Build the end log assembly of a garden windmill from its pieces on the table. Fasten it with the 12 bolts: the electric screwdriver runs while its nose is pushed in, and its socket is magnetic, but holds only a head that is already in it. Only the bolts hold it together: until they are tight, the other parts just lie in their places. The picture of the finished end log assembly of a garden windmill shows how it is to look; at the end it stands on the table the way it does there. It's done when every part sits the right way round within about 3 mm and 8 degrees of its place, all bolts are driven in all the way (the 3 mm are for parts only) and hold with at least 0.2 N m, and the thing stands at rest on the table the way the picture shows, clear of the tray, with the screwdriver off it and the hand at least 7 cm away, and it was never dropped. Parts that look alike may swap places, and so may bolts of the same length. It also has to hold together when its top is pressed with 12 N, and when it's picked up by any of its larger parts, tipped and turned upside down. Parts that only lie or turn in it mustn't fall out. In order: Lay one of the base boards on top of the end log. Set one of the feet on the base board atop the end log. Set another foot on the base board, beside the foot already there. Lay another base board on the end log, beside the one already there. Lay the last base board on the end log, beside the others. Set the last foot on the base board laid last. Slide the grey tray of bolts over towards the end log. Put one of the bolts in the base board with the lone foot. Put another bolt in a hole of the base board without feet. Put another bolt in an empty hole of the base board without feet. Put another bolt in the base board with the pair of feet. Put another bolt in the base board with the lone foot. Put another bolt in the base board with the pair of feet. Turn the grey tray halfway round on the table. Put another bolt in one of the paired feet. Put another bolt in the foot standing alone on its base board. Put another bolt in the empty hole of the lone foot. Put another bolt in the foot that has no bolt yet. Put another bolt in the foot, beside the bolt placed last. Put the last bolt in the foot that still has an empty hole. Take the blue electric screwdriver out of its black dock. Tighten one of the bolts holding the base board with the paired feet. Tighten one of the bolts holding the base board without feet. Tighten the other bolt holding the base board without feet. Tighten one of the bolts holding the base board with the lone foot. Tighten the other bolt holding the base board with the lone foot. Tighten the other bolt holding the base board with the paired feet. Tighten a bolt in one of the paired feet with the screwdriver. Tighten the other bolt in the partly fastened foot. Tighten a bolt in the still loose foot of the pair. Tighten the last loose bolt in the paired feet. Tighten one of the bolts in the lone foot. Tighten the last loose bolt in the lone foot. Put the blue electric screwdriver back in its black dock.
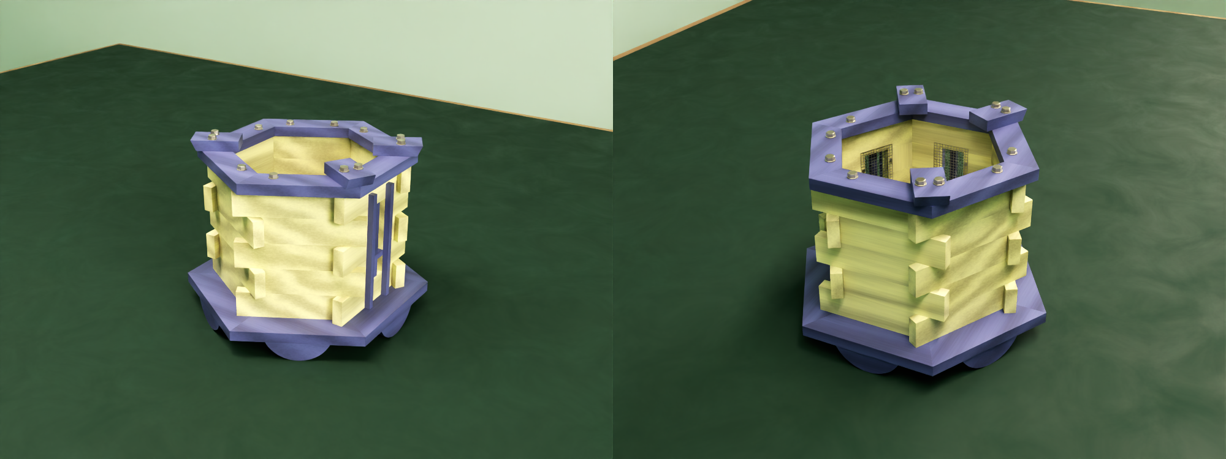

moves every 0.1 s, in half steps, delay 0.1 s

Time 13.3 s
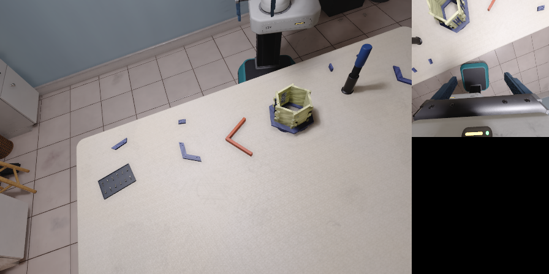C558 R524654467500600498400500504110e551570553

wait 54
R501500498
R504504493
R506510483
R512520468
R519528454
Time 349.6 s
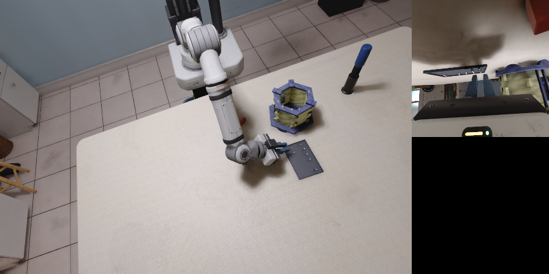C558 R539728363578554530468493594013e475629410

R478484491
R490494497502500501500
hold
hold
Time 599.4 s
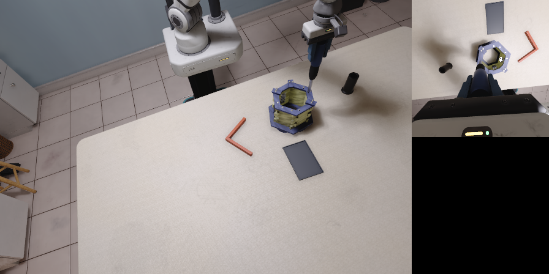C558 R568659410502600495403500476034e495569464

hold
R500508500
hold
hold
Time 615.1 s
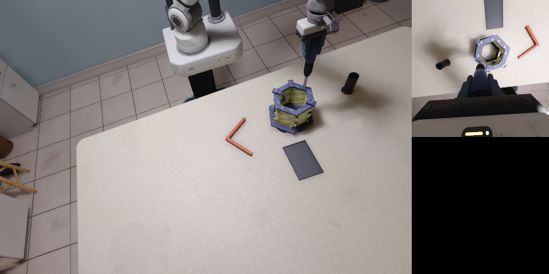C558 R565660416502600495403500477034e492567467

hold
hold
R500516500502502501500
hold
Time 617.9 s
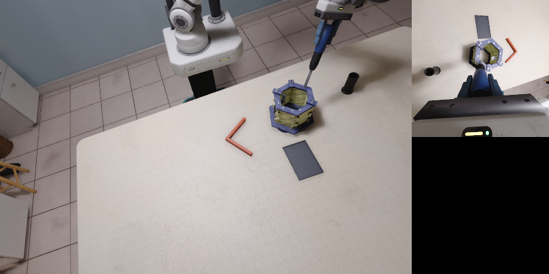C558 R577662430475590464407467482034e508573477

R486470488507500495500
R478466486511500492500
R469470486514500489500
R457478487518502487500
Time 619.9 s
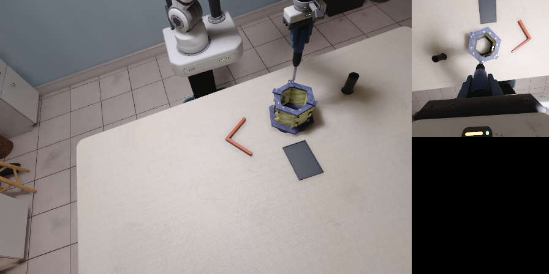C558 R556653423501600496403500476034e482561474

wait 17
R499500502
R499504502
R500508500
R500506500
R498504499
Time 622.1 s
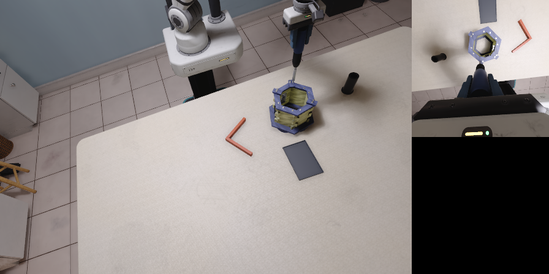C558 R556655423501600496403500476034e482561474

R497502501
R500502500
R500504500
hold
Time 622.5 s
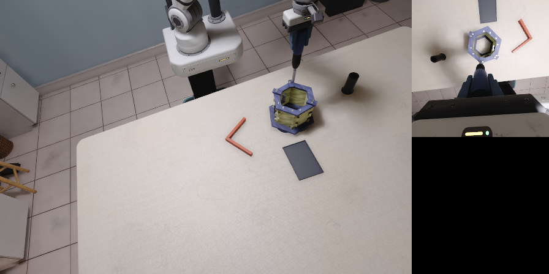C558 R556656423501600496403500476034e483561473

R499502502
R500504500
hold
R500504500
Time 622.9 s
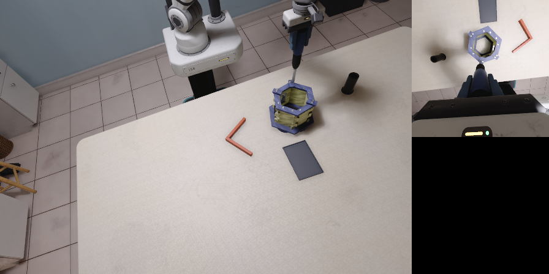C558 R556656423501600496403500476034e483561473

R500504500
hold
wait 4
R500504500
R500508500
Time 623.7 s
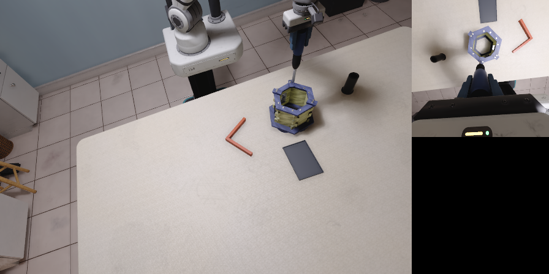C558 R556656423501600496403500476034e483561473

R500510500
hold
hold
hold
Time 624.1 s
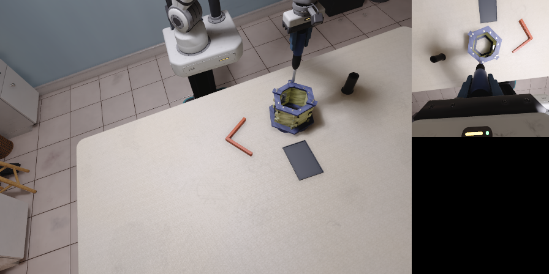C558 R556657423501600496403500476034e483561473

hold
hold
hold
hold
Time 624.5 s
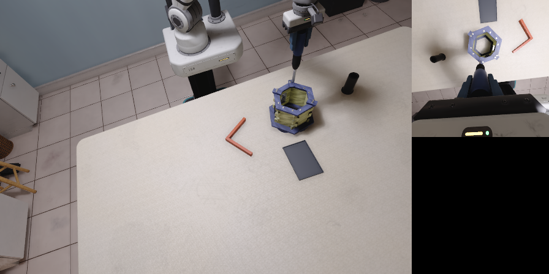C558 R556657423501600496403500476034e483561473

hold
hold
hold
hold
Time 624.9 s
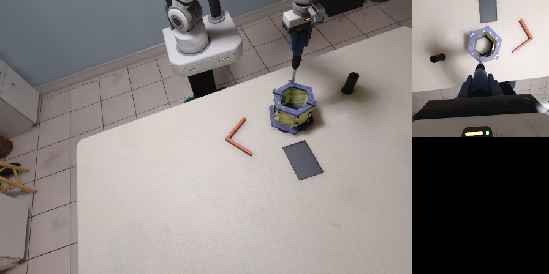C558 R556657423501600496403500476034e483561473

hold
hold
hold
hold
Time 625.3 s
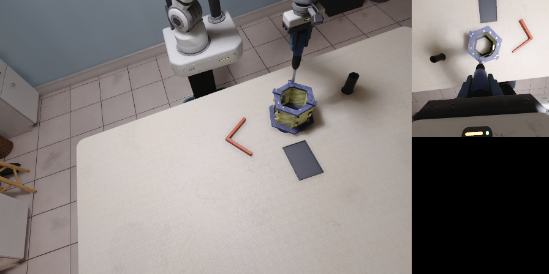C558 R556657423501600496403500476034e483561473

hold
hold
hold
hold
hold
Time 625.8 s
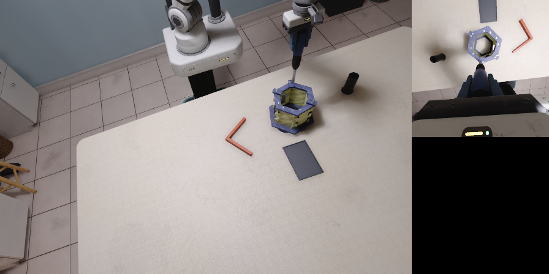C558 R556657423501600496403500476034e483561473

hold
R500506500
R500508500
hold
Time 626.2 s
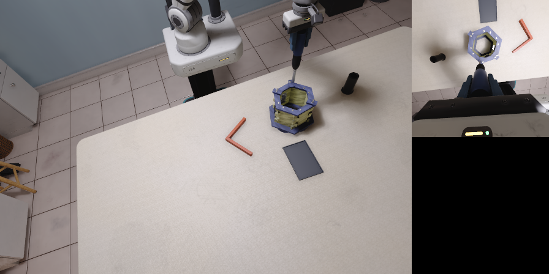C558 R556657423501600496403500476034e483561473

R500508500
hold
R500508500
R500510500
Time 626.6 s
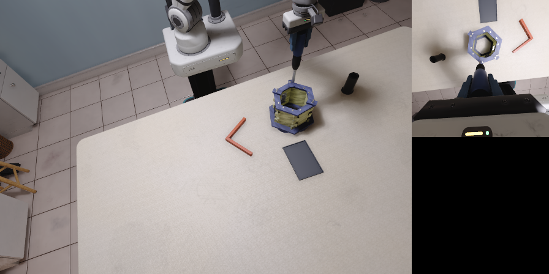C558 R556657423501600496403500476034e483561473

hold
hold
R498510499
hold
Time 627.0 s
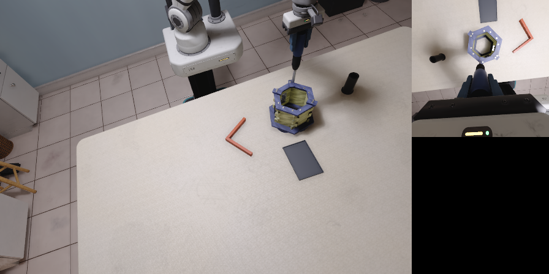C558 R556657423501600496403500476034e483561473

R500510500
R500510500
R500512500
hold
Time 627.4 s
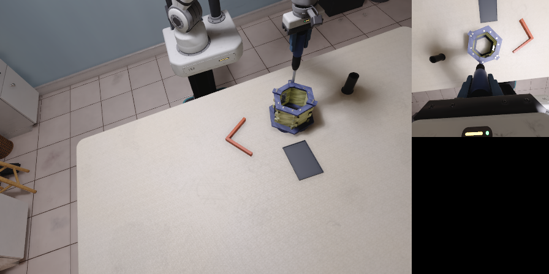C558 R556658423501600496403500476034e483561473

R500512500
R500514500
hold
R500516500
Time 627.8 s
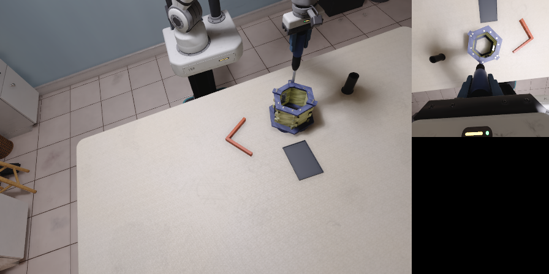C558 R556658423501600496403500476034e483561473

hold
R500516500
hold
R500516500
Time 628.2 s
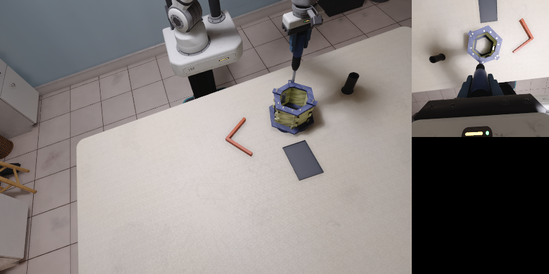C558 R556658423501600496403500476034e483562473

hold
R500516500
hold
R500516500
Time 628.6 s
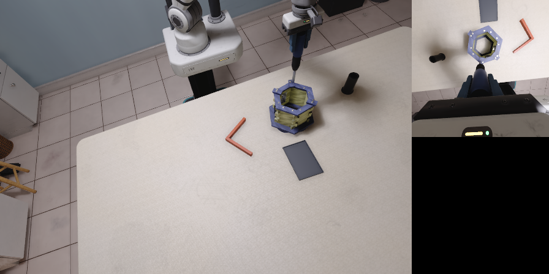C558 R556658423501600496403500475034e483562473

hold
hold
hold
hold
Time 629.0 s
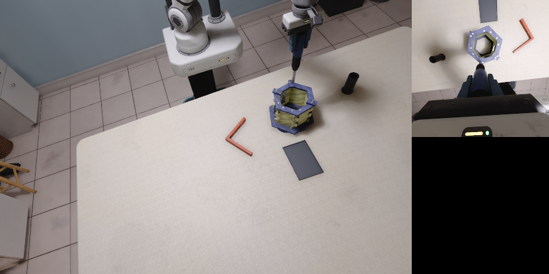C558 R556658423501600496403500476034e483562473

hold
hold
hold
R502508501499500502500
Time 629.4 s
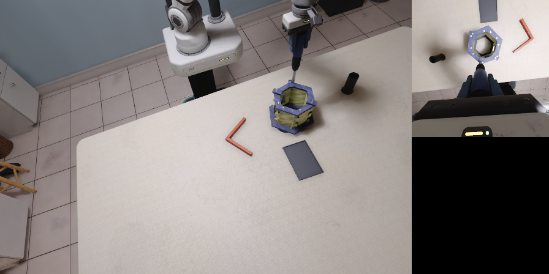C558 R556658423501600496403500476034e483562473

R505496503
R507492504498500504500
R508498506495500504500
R512500506495500506500
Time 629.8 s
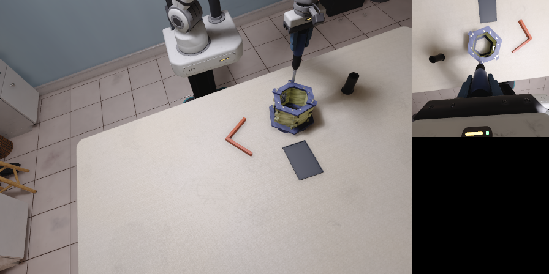C558 R557657424499600494403498476034e484562474

R516500508494500508500
R518500509495500511500
R520500510493500510500
R521502511492500512500
